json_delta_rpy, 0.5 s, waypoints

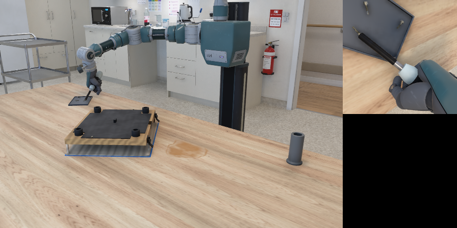R 476 -453 23, -56 45 -70, 21 -74 -64, 0, tips 35 64 103, 20 38 67, 5 37 67, -10 33 63, -22 32 59. Base. Camera 1442 988 472, -68 -66 -32, -69 72 -1

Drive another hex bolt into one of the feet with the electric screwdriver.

{"arm": {"position": {"x": 22.4, "y": 13.5, "z": 0.3}, "rotation": {"roll": -0.2, "pitch": -0.1, "yaw": 0.0}, "thumb": {"thumb_x": -0.5, "thumb_y": 0.5, "thumb_z": -0.1}, "index": {"index_x": 1.0, "index_y": 7.9, "index_z": -9.1}, "middle": {"middle_x": -0.1, "middle_y": 7.9, "middle_z": -6.2}, "ring": {"ring_x": -1.5, "ring_y": 9.1, "ring_z": -8.0}, "little": {"little_x": 0.0, "little_y": 8.3, "little_z": -11.6}}, "base": {"forward": -0.1, "left": 0.0, "turn_left": 0.0}}
